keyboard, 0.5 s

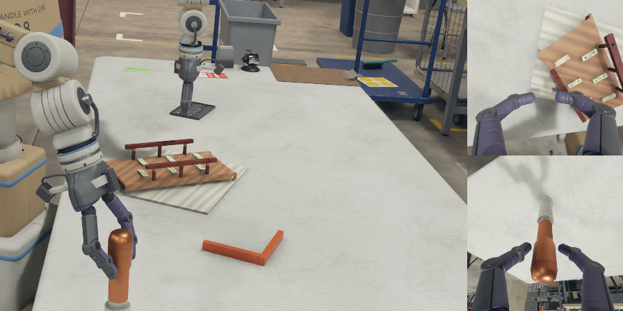R -114 557 986, 40 91 -13, 30 0 95, 44, tips 0 -31 146, 0 30 146. L -63 608 1845, 0 100 0, -5 0 -100, 30, tips 0 23 130, 0 -23 131. Base. Camera 739, 3 36 93, 100 -9 0

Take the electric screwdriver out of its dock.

R> r1 s1 e6 z4 index 0 1 0
